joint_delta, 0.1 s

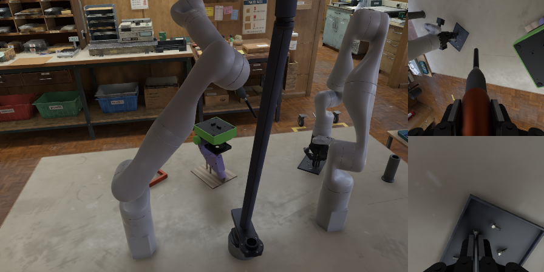R joints -30 35 -15 127 26 20 155, 374 -435 28, 0 0 -100, 30 95 0, 2. L joints -84 -39 -66 86 -72 98 -171, 387 -48 447, 22 -52 -82, 16 85 -50, 34. Camera -644 199 813, 86 -11 -50, -14 -99 -3

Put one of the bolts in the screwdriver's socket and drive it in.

R485479479497488526508498 L500501500500500500500466
